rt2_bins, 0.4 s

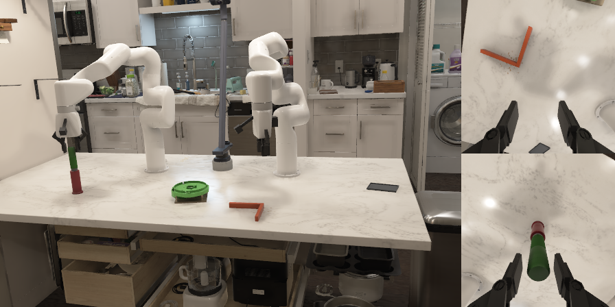R 433 -537 206, 4 1 -100, 36 -93 0, 48. L 437 301 212, 0 0 -100, -90 -43 0, 60. Camera 2055 645 603, -93 -27 -24, -27 96 -5

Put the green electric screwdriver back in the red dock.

0 129 127 158 128 128 128 117 128 128 128 128 128 128 84
